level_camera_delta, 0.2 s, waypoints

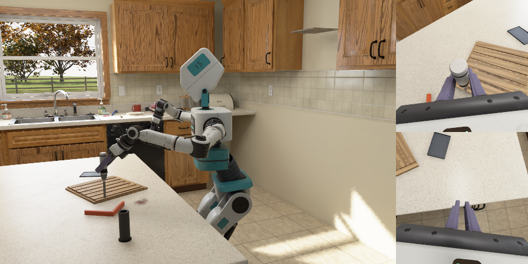R -338 425 2271, -41 91 -5, -12 0 99, 14. L -466 435 1619, -69 70 18, 25 0 97, 32. Base. Camera 594, 0 16 99, 100 1 0

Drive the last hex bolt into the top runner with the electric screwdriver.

R500500500500501500500 L501505500500500498468 B500500500
